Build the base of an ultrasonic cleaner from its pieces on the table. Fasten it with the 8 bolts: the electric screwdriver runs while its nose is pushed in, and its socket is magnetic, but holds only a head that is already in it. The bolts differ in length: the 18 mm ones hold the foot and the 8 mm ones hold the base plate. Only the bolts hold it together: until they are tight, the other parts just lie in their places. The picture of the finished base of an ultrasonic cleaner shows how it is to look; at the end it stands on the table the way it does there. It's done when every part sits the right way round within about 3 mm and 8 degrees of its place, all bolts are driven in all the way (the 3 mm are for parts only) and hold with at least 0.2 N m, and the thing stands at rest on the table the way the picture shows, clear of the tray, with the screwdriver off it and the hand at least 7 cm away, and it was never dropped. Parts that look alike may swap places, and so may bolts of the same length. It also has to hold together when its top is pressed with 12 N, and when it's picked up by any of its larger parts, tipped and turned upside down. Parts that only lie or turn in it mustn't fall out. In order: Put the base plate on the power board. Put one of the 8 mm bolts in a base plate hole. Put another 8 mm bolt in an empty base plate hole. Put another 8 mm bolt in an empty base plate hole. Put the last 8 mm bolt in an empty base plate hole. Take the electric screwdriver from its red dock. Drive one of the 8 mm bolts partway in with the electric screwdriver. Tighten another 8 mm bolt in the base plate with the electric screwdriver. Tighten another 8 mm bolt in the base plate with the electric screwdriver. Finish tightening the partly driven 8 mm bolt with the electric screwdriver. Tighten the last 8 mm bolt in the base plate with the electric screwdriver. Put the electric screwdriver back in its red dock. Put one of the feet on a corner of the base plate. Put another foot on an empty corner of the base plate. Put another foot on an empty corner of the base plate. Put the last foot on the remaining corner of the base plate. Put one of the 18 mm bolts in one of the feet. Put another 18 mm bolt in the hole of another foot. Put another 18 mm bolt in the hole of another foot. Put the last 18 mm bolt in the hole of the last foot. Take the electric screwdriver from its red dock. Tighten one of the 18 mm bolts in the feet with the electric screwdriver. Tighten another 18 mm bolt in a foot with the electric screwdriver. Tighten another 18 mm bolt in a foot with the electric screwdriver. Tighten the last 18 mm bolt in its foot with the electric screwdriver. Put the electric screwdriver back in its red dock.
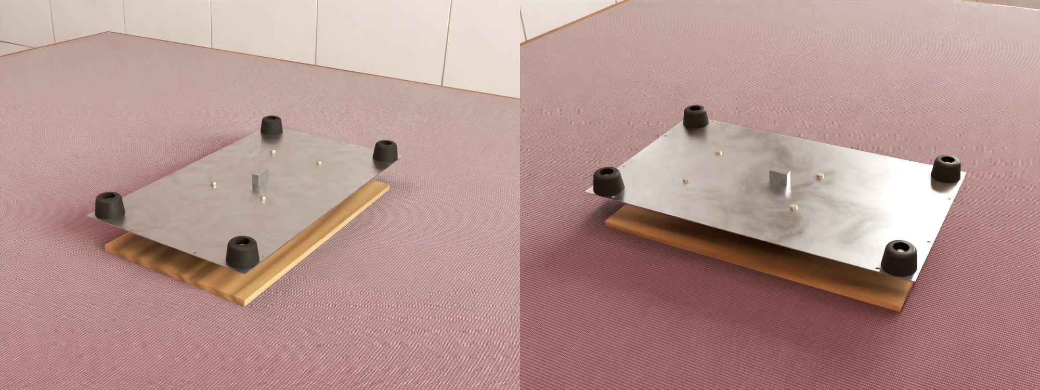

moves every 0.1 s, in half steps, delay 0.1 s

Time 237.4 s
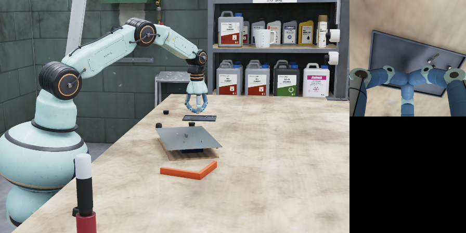C512 R524614794501600500592499461001t500492631i507505632m492504632e465521737

R519484439
R524486421498502502500
R528492413
R528502411500502500500m505498496
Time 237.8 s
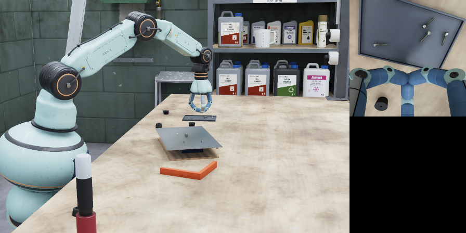C512 R529612778500600499592499460001t500492631i507505632m493504632e466515728

R528506407500504500500
R528510409
R528516411498502500500
R526524421m504498497
